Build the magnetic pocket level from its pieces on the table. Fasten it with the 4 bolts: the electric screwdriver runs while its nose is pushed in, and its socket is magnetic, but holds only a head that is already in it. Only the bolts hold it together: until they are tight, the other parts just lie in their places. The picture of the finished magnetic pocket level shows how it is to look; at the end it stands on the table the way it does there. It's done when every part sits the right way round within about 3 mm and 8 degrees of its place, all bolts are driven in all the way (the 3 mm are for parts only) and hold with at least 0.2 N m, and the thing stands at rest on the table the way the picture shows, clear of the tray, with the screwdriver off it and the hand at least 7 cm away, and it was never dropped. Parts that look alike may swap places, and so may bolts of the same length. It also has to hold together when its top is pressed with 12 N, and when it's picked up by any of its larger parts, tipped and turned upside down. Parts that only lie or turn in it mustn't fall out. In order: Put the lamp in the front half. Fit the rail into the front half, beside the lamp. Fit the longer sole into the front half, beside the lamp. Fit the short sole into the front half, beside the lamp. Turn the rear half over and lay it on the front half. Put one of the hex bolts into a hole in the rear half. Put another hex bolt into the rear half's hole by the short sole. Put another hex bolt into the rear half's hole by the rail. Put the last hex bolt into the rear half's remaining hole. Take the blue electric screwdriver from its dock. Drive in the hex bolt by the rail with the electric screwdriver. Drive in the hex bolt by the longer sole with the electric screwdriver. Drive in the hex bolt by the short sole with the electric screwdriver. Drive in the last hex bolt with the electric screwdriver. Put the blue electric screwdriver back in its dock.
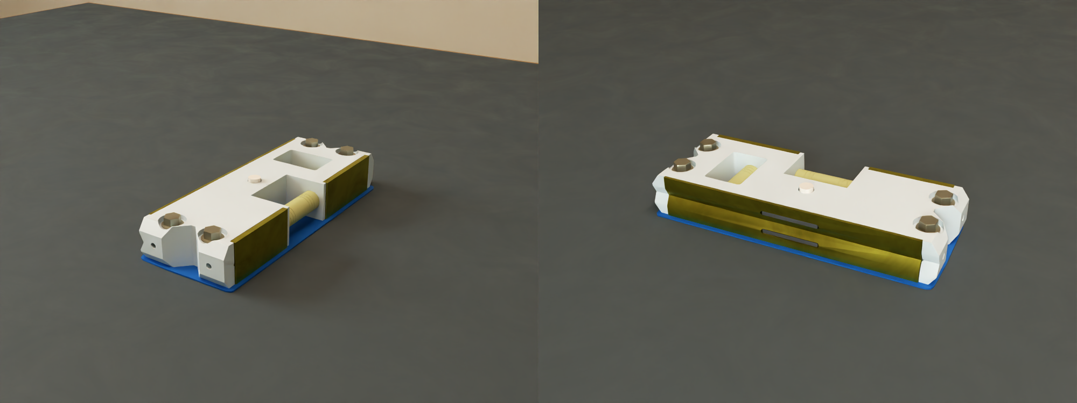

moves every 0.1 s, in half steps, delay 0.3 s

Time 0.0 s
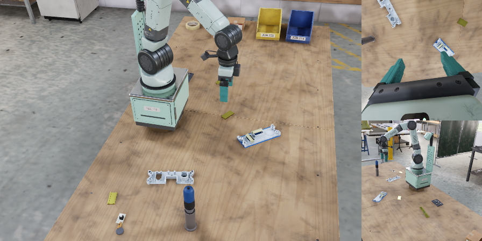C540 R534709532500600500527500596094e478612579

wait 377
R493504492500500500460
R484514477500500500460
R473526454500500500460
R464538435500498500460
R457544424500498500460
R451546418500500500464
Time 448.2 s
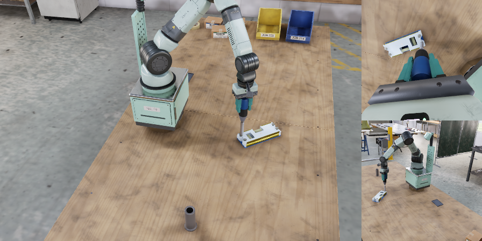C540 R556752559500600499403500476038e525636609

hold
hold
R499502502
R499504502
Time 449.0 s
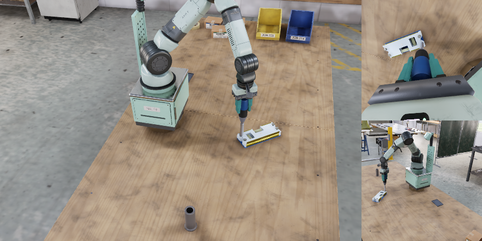C540 R555753559500600499403500476038e526637609

R499506502
hold
hold
hold
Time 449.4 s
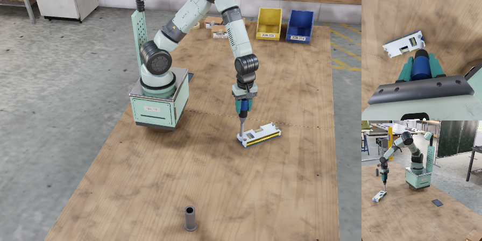C540 R555753559500600499403500476038e526637609

R499506502
hold
hold
hold
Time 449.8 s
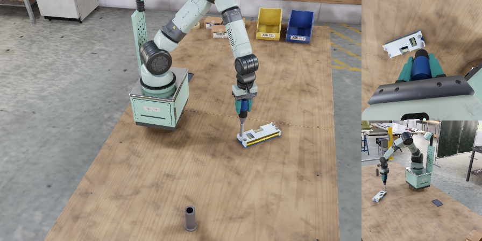C540 R555753559500600499403500475038e526637609

R500506500
hold
hold
R499504502
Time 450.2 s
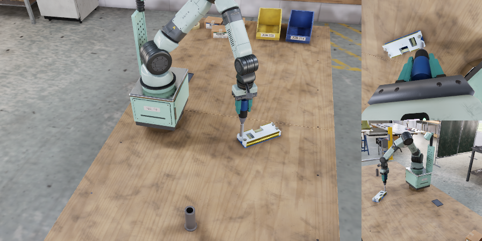C540 R555753559500600499403500475038e526637609

R499506502
hold
hold
hold
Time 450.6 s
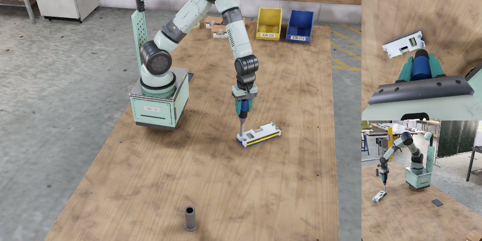C540 R555754559500600499403500475038e526637609

R499506502
hold
hold
hold
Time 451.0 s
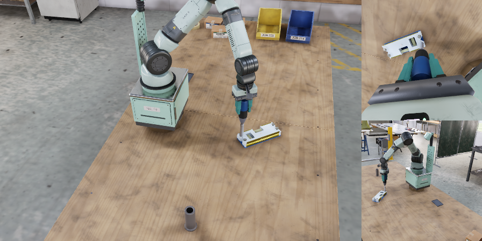C540 R555754559500600499403500475038e526637609

R500506500
hold
hold
R499506502
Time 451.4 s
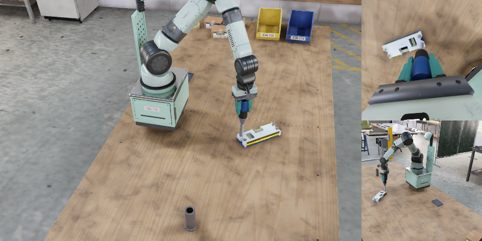C540 R555754559500600499403500475038e526637609

hold
hold
hold
hold
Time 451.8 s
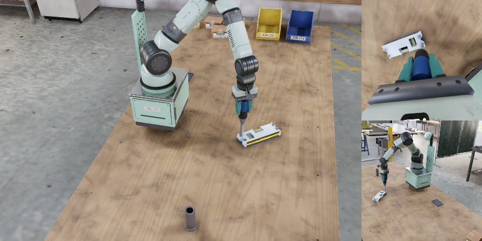C540 R556755559500600499403500475038e527638609

hold
R499506502
hold
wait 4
R499506502
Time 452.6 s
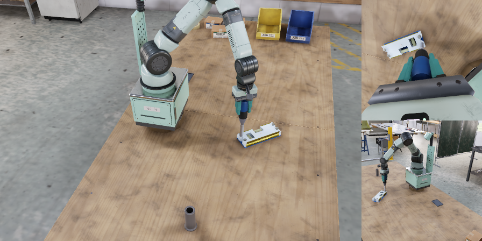C540 R555755559500600499403500475038e527638609

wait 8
Re503500490
hold
R500504500
R499500502
R499494502
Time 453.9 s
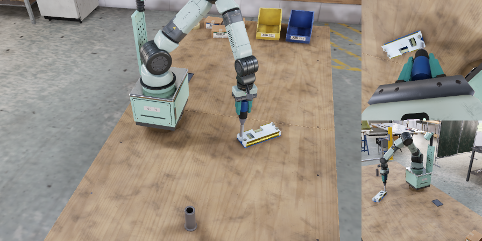C540 R555755559500600499403500476038e527637608

R500488500
R502482501
R502474501
R500468500
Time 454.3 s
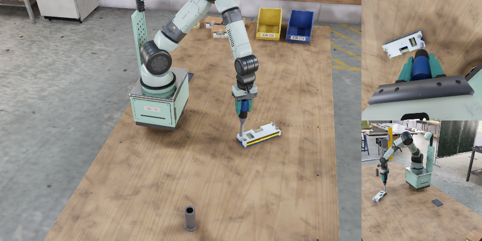C540 R555754559500600499403500475038e526637608

R503466499
R525472508
R551482520
R568492530
